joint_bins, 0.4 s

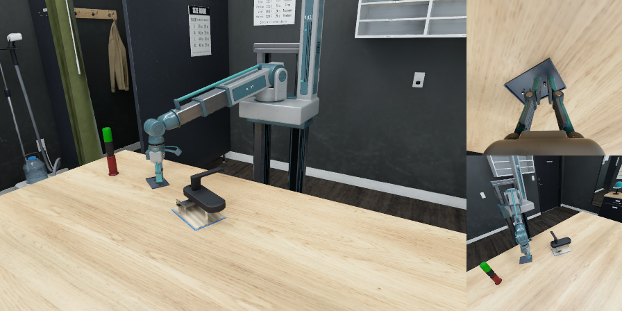R joints 19 77 119 104 0 -77 38, 677 -219 793, 0 0 -100, 85 53 0, 11. Torso joints 690. Base. Camera 1584 741 1378, -79 -50 -35, -53 85 -2

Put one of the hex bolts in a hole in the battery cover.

128 125 129 129 128 131 124 29 128 128 128 128
